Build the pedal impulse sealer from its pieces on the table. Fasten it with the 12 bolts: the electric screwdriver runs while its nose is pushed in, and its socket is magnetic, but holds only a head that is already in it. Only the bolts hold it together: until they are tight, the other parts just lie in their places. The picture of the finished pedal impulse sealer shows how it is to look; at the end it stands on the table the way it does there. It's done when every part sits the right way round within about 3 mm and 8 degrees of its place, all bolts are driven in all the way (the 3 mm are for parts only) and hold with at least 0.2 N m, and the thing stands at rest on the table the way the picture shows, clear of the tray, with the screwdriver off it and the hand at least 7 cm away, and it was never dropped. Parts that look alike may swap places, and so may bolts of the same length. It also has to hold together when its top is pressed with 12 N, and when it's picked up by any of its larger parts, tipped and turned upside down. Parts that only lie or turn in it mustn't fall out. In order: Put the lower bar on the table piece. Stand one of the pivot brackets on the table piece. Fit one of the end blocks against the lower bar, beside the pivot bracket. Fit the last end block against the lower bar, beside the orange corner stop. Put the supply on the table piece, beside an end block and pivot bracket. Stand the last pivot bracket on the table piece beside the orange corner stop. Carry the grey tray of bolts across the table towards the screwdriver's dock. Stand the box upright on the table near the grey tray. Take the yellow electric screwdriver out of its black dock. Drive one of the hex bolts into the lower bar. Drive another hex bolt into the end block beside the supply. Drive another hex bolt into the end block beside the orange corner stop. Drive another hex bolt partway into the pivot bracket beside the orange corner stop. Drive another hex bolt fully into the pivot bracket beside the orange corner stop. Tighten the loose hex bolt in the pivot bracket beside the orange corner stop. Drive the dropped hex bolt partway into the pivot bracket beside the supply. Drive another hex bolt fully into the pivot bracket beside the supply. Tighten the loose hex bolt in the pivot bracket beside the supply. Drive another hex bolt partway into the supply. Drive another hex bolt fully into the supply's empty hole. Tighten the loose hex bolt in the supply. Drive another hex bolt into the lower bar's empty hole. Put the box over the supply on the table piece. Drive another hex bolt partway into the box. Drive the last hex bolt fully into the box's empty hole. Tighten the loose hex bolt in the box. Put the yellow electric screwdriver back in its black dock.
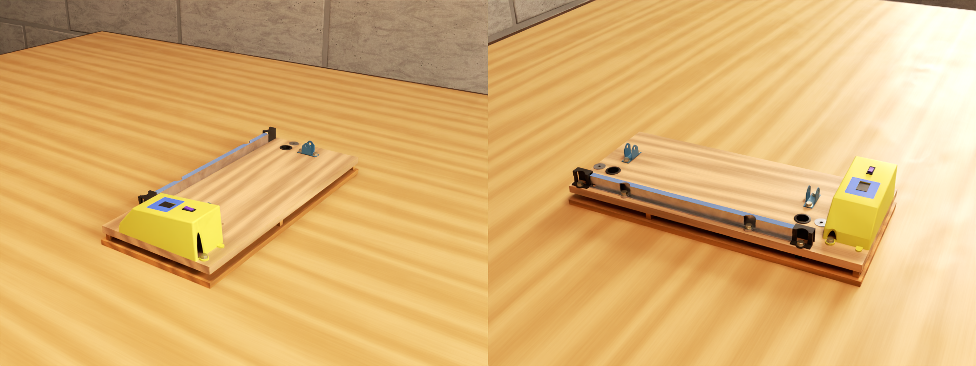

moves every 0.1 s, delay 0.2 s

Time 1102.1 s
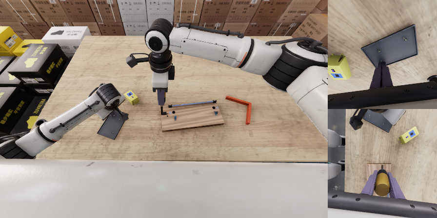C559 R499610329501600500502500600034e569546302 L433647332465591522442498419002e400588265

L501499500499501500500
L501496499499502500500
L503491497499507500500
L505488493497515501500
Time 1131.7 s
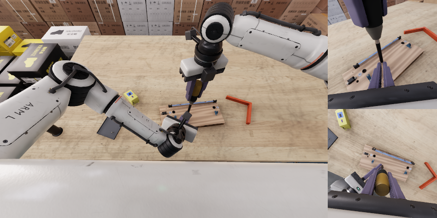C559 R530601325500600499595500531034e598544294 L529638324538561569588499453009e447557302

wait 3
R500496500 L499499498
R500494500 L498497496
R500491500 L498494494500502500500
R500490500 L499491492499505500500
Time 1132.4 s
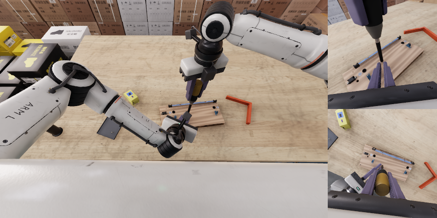C559 R530600325500600499595500531034e598544294 L529638323538561569588499453009e447557302

R503492503500497500500 L505492496499511499500
R508496507500492500500 L514495502499519498500
R518499515500486500500e509494495 L522497509500526497500
R527501522500480500500 L528497513502531495500e474494500
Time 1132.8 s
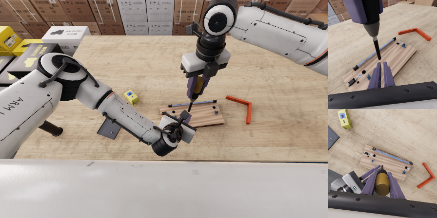C559 R532597326500600499594500534034e598542294 L530635321547562563581498442009e444554303

R533503526500476500500 L529499514504532493500
R535503529500475500500 L528501513506531490500
R533502529501476500500 L522503510507526490500
R530504526501477499500 L512507507507519492500
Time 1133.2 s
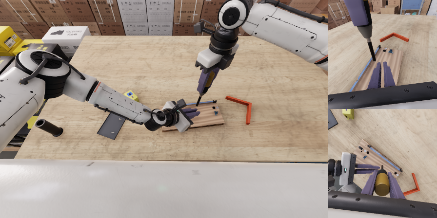C559 R544599336500600498578501562034e603542291 L543634327575554538547496412009e435552303

R522508519501481499500 L504507505504511495500
R513510512501487500500 L499506503502504498500
R507510505500493500500 L500502500
R502507501
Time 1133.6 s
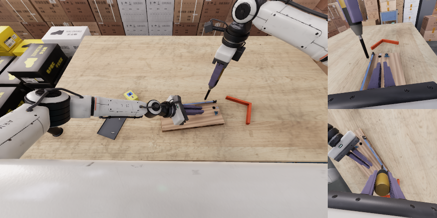C559 R556602346500600499555501583034e605541290 L547637330587544521524499403009e427571294

R500504500
hold
hold
hold
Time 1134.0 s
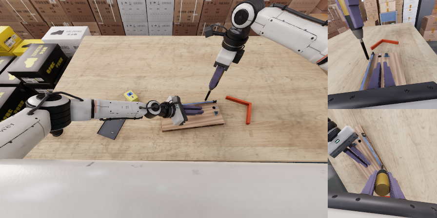C559 R557605347500600499552501585034e605543290 L547637330588543521524500403009e426574292

hold
hold
hold
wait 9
R500501499
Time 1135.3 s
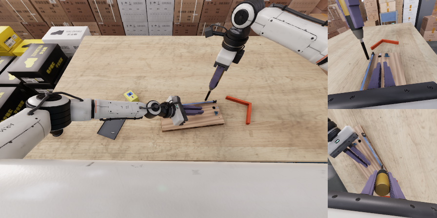C559 R557605347500600499552501585034e605543290 L547637330588543522524500403009e426574292

R500504498
R500504498e502499499
R500503499
R500502500
hold
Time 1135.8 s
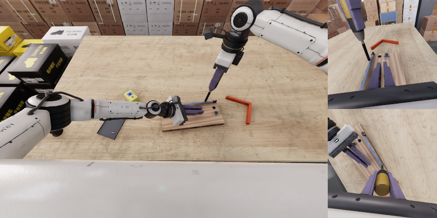C559 R557607346500600499552501585034e605543289 L547637330588543522524500403009e426574293

R500500499
R501500499
R501500500
R501499501
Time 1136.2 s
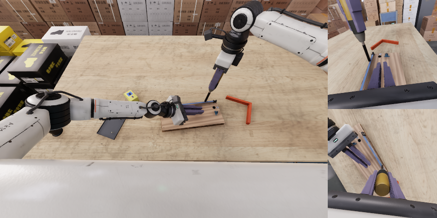C559 R557607346500600499552501585034e605543289 L547637330588543522524500403009e426573293

R500499502
R498499501
R498499500501500499500
R499499498
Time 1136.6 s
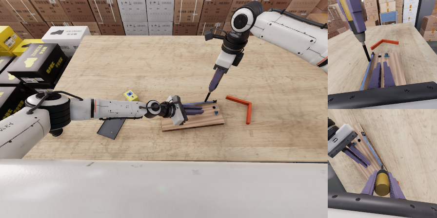C559 R557608347500600499552501585034e605543289 L547637330588543522524500403009e426573293

R500499498
R501499498
R501499500
R500500501
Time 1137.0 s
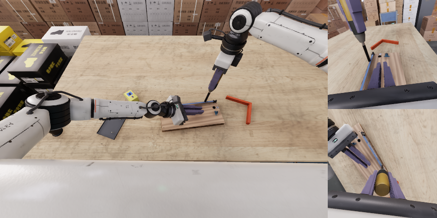C559 R557608346501600500552500585034e605543289 L547637330588543522524500403009e426573293

hold
hold
hold
hold
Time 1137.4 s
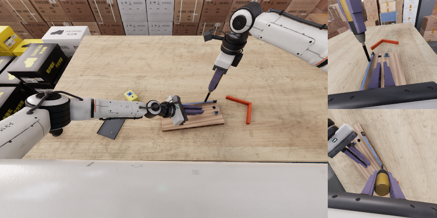C559 R557608346501600499552500585034e605543289 L547637330588543522524500403009e426573293

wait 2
R500498501
R500499502
hold
R500501501
R499501499
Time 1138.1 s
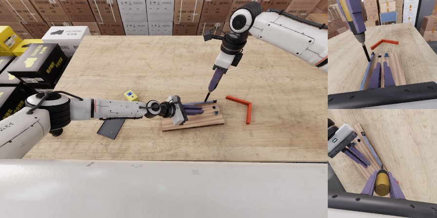C559 R557608347500600499552501585034e605543290 L547637330588543522524500403009e426573293

R499501498
R501501497
R503501498
R503501500
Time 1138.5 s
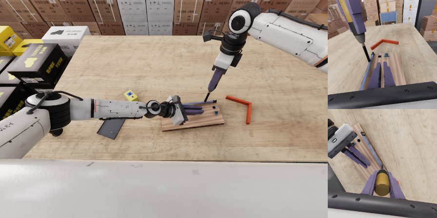C559 R556608346501600500552500585034e605544289 L547637330588543522524500403009e426573293

R502500502
R500501503
R498501502
R498501500
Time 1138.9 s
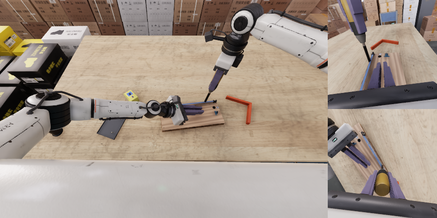C559 R557608346499600499552501585034e606544289 L547637330588543522524500403009e426573293

R498501498
R500500499
R501500500
R501500501
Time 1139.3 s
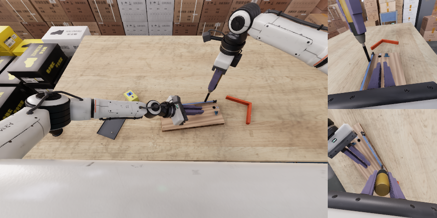C559 R556608346501600499552500585034e605544290 L547637330588543522524500403009e426573293

hold
hold
hold
hold
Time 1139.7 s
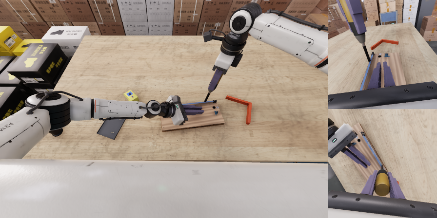C559 R557608346501600499552500585034e605544289 L547637330588543522524500403009e426573293

hold
R501502500
R501505500
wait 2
R500504500
hold
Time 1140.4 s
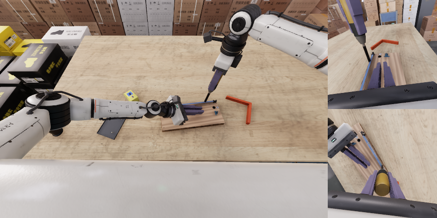C559 R557609346500600499552500585034e605544289 L547637330588543522524500403009e426573293

hold
R501504500
hold
hold
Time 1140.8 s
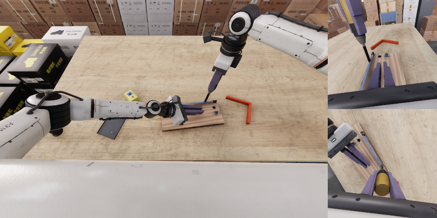C559 R557609346501600499552500585034e605544289 L547637330588543522524500403009e426573293

hold
hold
R501501500
R501498500
